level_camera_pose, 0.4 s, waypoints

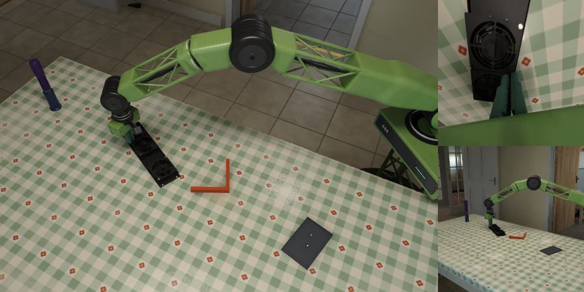R -327 1061 871, 1 100 1, -51 1 -86, 4. Base. Camera 1084, 0 78 63, 100 0 0
R418765468501600501449501414004 B500500500

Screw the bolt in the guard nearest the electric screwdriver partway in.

R418766468500600500407500464000
